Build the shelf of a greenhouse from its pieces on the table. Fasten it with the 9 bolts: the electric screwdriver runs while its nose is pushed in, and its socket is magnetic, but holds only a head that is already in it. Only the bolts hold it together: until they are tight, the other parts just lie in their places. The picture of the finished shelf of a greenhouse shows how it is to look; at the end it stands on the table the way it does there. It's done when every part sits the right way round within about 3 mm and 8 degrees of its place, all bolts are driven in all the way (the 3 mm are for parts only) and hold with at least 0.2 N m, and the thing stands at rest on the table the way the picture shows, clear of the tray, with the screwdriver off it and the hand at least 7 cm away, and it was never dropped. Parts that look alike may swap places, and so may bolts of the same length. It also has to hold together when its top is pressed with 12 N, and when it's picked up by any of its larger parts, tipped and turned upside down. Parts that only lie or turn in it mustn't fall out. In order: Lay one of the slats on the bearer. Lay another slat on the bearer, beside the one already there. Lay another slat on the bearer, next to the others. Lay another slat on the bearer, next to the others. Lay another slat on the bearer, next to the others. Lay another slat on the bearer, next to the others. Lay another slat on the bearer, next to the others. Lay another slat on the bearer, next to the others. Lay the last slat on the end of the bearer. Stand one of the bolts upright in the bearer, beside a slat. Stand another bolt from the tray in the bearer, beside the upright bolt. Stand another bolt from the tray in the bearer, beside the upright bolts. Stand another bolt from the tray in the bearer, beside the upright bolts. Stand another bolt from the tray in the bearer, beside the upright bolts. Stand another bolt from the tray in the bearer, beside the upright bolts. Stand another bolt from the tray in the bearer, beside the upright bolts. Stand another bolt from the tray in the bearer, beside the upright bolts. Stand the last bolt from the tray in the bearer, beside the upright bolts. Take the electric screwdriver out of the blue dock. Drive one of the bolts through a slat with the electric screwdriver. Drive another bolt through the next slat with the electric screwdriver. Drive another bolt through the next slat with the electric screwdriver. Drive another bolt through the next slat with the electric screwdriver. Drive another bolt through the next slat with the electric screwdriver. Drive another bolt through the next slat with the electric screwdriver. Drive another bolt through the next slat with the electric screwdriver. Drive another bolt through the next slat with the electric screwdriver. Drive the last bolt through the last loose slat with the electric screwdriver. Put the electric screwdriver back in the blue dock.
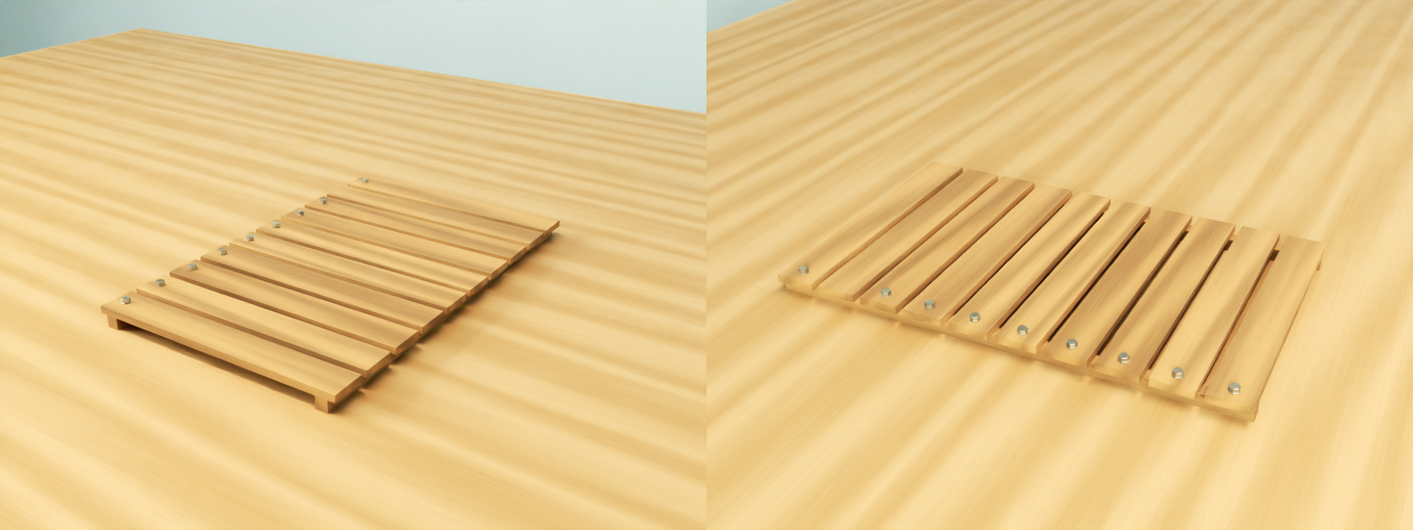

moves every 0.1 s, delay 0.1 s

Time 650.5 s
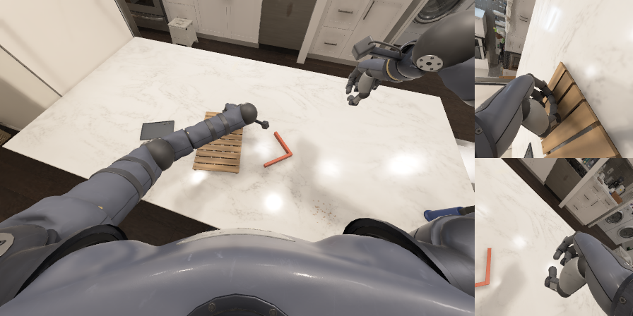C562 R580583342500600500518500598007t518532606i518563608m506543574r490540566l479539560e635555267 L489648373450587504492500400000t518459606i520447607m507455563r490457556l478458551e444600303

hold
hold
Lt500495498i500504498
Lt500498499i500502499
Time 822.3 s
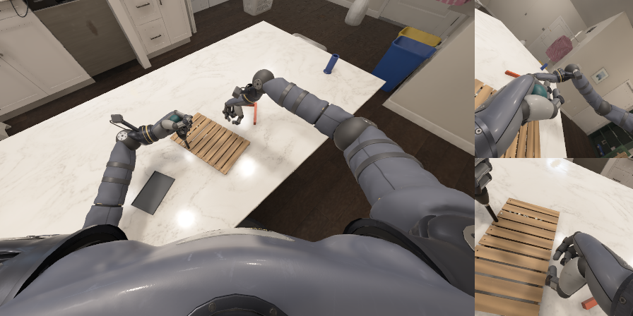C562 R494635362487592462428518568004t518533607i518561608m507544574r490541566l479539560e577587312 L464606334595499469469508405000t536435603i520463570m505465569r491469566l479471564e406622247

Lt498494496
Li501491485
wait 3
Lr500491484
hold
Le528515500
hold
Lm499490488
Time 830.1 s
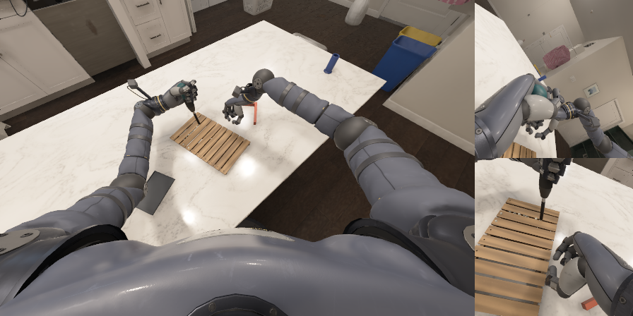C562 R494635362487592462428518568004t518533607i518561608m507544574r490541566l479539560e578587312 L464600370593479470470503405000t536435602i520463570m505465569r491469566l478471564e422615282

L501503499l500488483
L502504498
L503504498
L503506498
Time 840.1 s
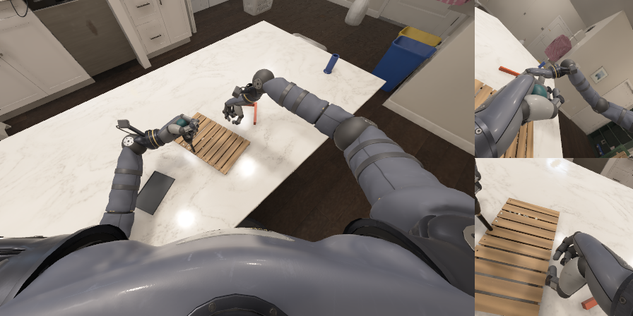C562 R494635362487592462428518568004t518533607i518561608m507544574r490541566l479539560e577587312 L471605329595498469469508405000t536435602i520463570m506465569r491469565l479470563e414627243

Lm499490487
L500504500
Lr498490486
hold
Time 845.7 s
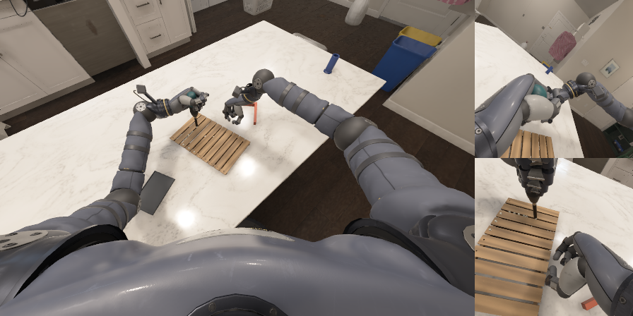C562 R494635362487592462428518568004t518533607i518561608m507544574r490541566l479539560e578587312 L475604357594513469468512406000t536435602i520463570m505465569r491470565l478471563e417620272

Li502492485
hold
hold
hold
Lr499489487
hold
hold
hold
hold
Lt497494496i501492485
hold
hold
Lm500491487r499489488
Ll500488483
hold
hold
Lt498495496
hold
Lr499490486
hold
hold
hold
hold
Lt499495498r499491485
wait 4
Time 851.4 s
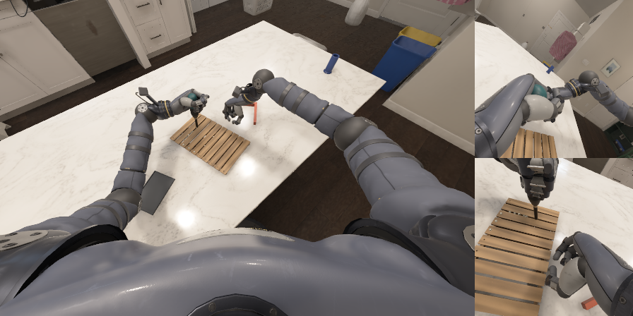C562 R494635362487592462428518568004t518533607i518561608m507544574r490541566l479539560e577587312 L475607358594513469468512406000t536435602i520463570m506465569r491468566l478471563e418620273

L500508501
L502508500501500501500
L502508499
L499504501499500498500
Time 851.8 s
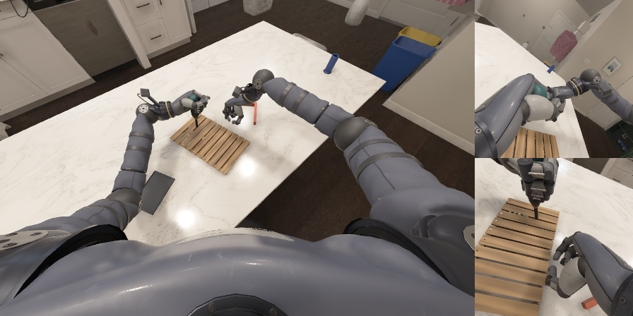C562 R494635363487592463428518568004t518533607i518561608m507544574r490541566l479539560e577587312 L476609358594516470468513406000t536435602i520463570m506465569r491469566l478471563e418620273

L494500504496500495500
L489497507494500492500r499491485
L486496509493500490500
L486493509492500489500l500488483
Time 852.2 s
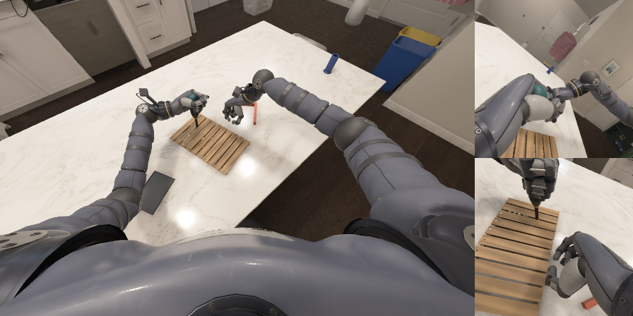C562 R494635362487592462428518568004t518533607i518561608m507544574r490541566l479539560e577587312 L474607359595511469468512406000t536435602i520463570m506465569r491469566l478471563e418619273

L487491508493500491500
L491490505496500494500
L496489502
L500490500
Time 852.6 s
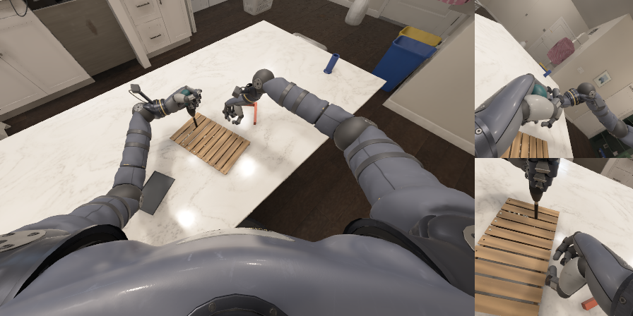C562 R494635362487592462428518568004t518533607i518561608m506544574r490541566l479539560e578587311 L469603362595497469469508405000t536435602i520463570m506465569r491469565l479470563e419618275

L501492498
L501493494500500500500t497495497l499489483
L502493488
L504493479
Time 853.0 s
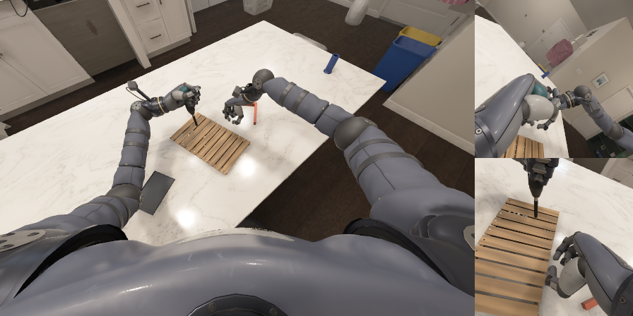C562 R494635362487592462428518568004t518533607i518561608m506544574r490541566l479539560e577587312 L469600361595496469469508405000t536435602i520463570m506465569r491469565l479470563e418619275

L506494470
L507496461
L508498455t498495497
L508499452r499490487e492510456
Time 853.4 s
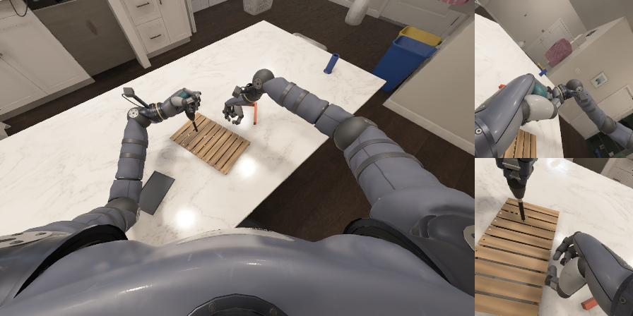C562 R494635362487592462428518568004t518533607i518561608m507544574r490541566l479539560e577587312 L472598347595496469470508405000t535435602i520463570m506465569r491469565l478471563e416624259

L508499453
L507500460
L506501470
L504502481
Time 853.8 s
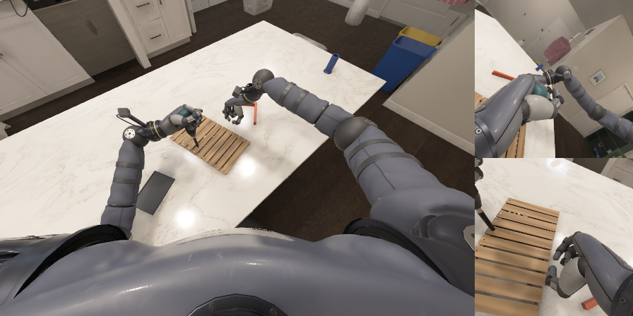C562 R494635362487592462428518568004t518533607i518561608m507544574r490541566l479539560e578587312 L475598331595496470470508405000t535435602i520463570m506465569r491469565l478471563e414626246

L503502489
L502502495t499495497
L501501498
hold
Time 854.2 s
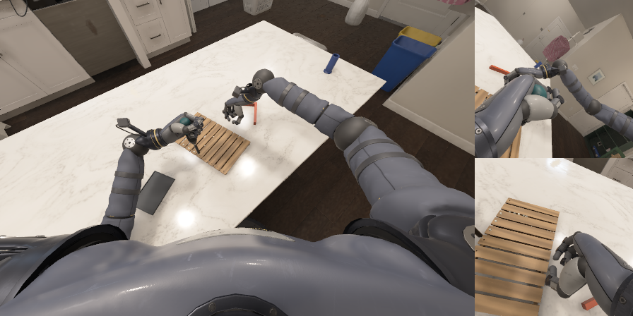C562 R494635362487592462428518568004t518533607i518561608m507544574r490541566l479539560e577587312 L476599325595496469470508405000t535435602i520463570m506465569r491469565l478471563e415627240

Lr499489488
hold
hold
hold
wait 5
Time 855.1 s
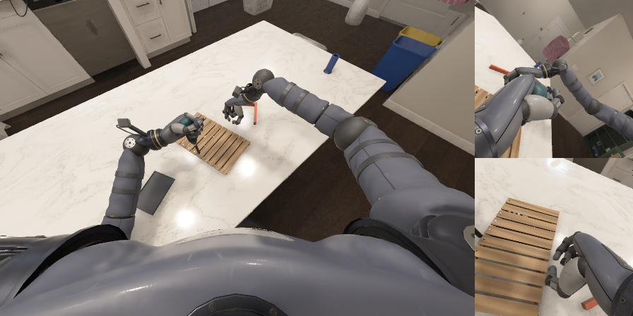C562 R494635362487592462428518568004t518533607i518561608m506544574r490541566l479539560e578587312 L476599325595495469469508405000t536435602i520463570m506465569r491469565l478471563e415627240

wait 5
Li502492485
hold
hold
hold
L500500500m499490488
L500502499
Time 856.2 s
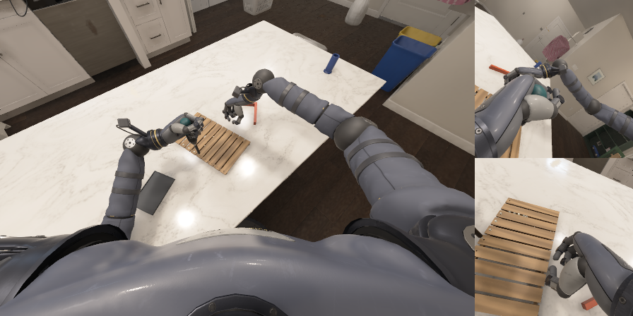C562 R494635362487592462428518568004t518533607i518561608m506544574r490541566l479539560e578587312 L476599325595496469469508405000t536435602i520463570m506465569r491469565l478471563e415627240

L500503499t498495497
Li501492485
Lm500491487
L500499500l500488483
Lr498490488
L500500500
L500502499
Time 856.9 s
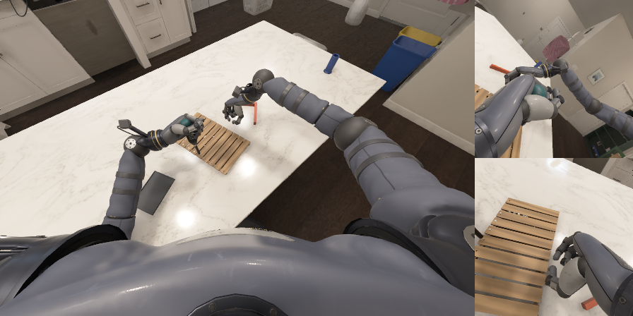C562 R494635362487592462428518568004t518533607i518561608m507544574r490541566l479539560e577587312 L476600325595495469469508405000t536435602i520463570m505464569r491469565l479470563e415627240

L500503499
L500503499
L500503500
L500503500
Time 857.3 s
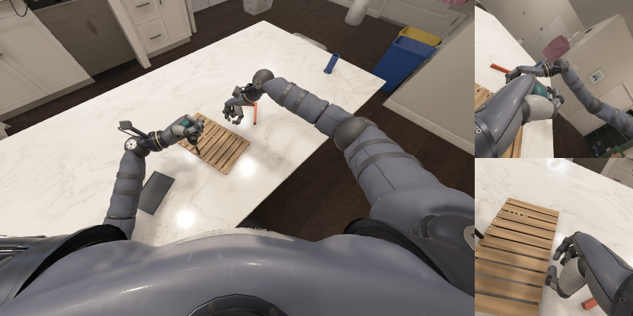C562 R494635362487592462428518568004t518533607i518561608m507544574r490541566l479539560e578587312 L476601324595496469469508405000t536435602i520463570m505464569r491469565l479470563e415627240

L500503500r499489488
L501502499
L501502499
L501503499
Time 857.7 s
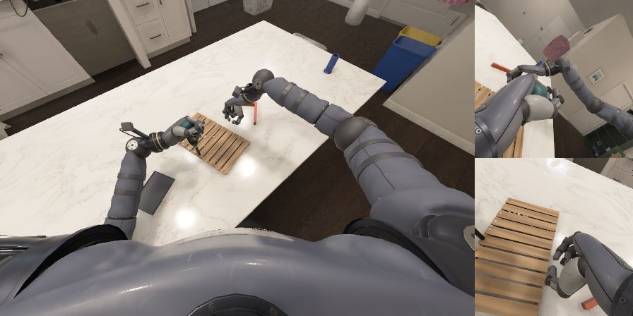C562 R494635362487592462428518568004t518533607i518561608m506544574r490541566l479539560e578587312 L476602325595495469469508405000t536435602i520463570m505464569r491469566l479470563e416627239

L502504500
L502504500
hold
L501504500m500491486
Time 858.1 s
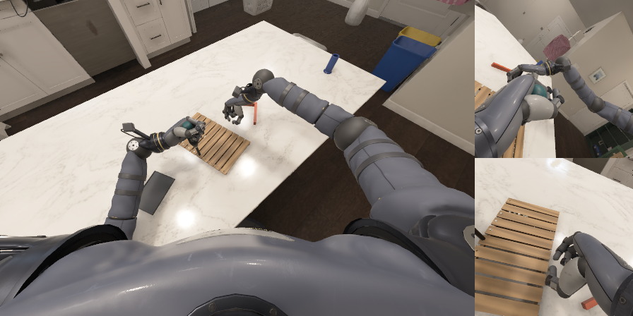C562 R494635362487592462428518568004t518533607i518561608m507544574r490541566l479539560e577587312 L477603325595497469470508405000t536435602i520463570m505464569r491469566l479470563e416627240

L501504500
L501504500l499489484
hold
L500504500
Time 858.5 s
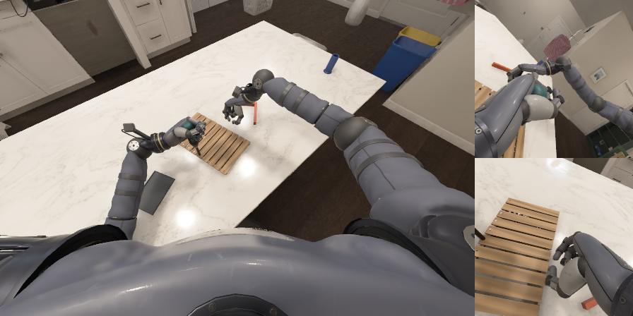C562 R494635362487592462428518568004t518533607i518561608m506544574r490541566l479539560e577587312 L477603325595497469470508405000t536435602i520463570m506464569r491469566l479470563e416627239

L500504500t497495497
L500504500
hold
L500504500
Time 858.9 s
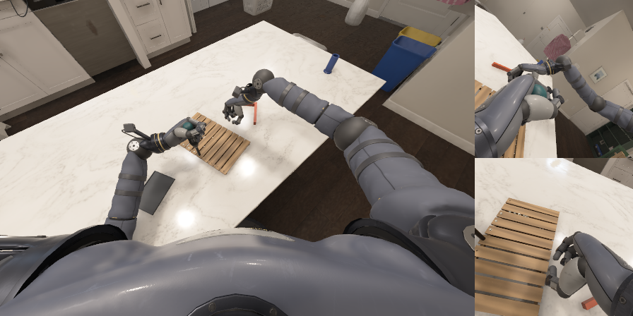C562 R494635362487592462428518568004t518533607i518561608m506544574r490541566l479539560e577587312 L477604324595498469470508405000t535435602i520463570m506464569r491469566l479471563e416627239

hold
L500505501r499490487
hold
hold
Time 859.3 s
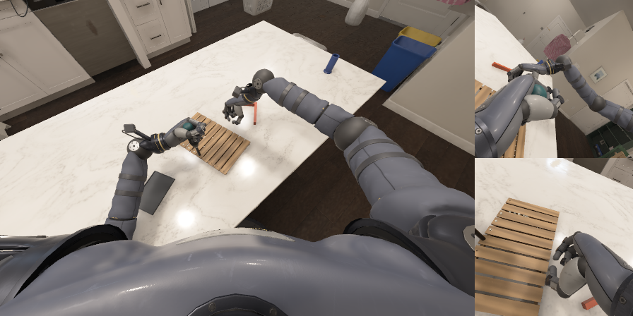C562 R494635362487592462428518568004t518533607i518561608m507544574r490541566l479539560e577587312 L477604324595498469470508405000t535435602i520463570m506464569r491469566l479471563e416627239

Lt498495497
hold
hold
L500504500
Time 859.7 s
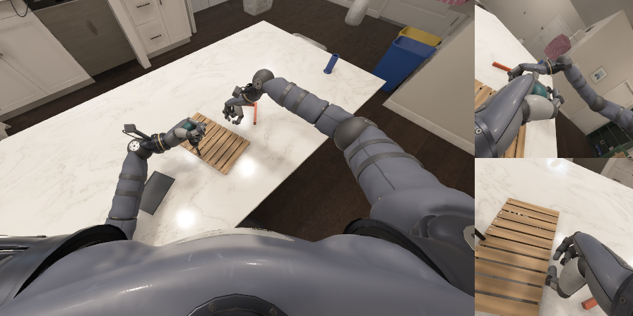C562 R494635362487592462428518568004t518533607i518561608m507544574r490541566l479539560e577587312 L477604325595498469470508405000t535435602i520463570m506464569r491469565l479471563e416627239

hold
Lt499495497
hold
hold
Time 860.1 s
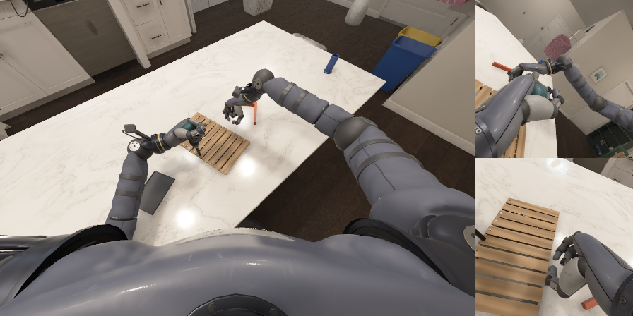C562 R494635362487592462428518568004t518533607i518561608m507544574r490541566l479539560e577587312 L477604324595498469470508405000t536435602i520463570m506464569r491469565l479471563e416627239

L500504500
hold
hold
L500504501
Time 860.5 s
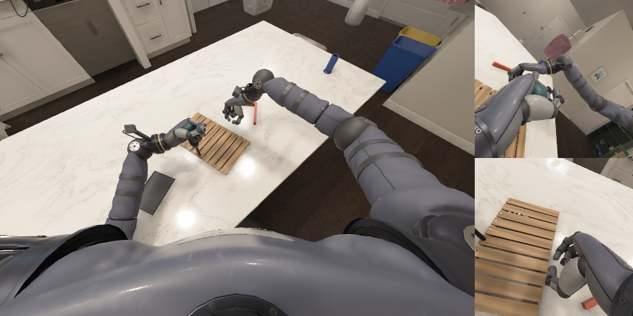C562 R494635362487592462428518568004t518533607i518561608m506544574r490541566l479539560e577587312 L477605324595498469470508405000t536435602i520463570m506464569r491469565l479471563e416627239

hold
L500504500
L500504500
Lr499489488
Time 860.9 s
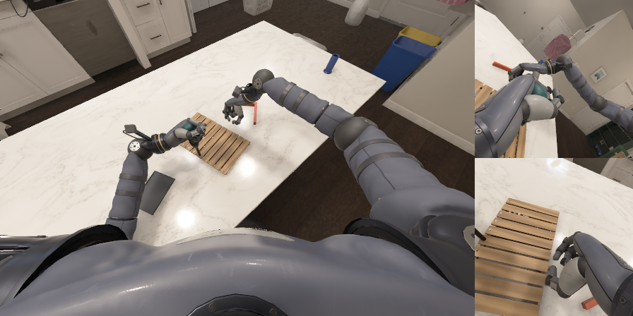C562 R494635362487592462428518568004t518533607i518561608m506544574r490541566l479539560e577587312 L477605324595498469470508405000t536435602i520463570m506464569r491469565l479471563e416627239

Ll499489483
hold
L500504501
hold
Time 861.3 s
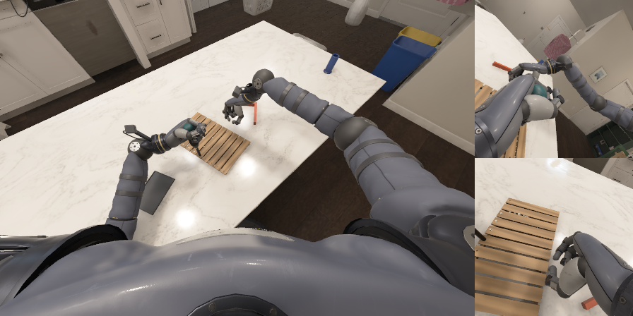C562 R494635362487592462428518568004t518533607i518561608m507544574r490541566l479539560e577587312 L477605324595498469469508405000t536435602i520463570m506464569r491469566l478471563e416627239

L500504500
hold
hold
Ll500489483
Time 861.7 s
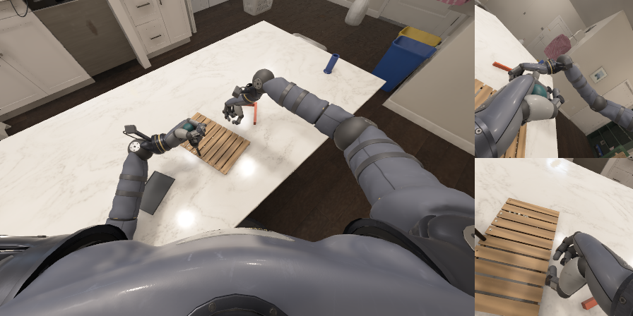C562 R494635362487592462428518568004t518533607i518561608m507544574r490541566l479539560e577587312 L477605324595498469470508405000t536435602i520463570m506464569r491469566l478471563e416627239

hold
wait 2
L500505501e497499499
hold
Lt498494497r499490487
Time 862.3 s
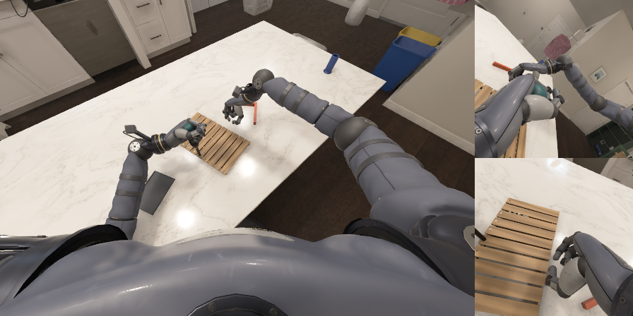C562 R494635362487592462428518568004t518533607i518561608m507544574r490541566l479539560e577587312 L477605324595498469470508405000t536435602i520463570m506464569r491469566l479471563e415627239

hold
hold
hold
Lm499491486
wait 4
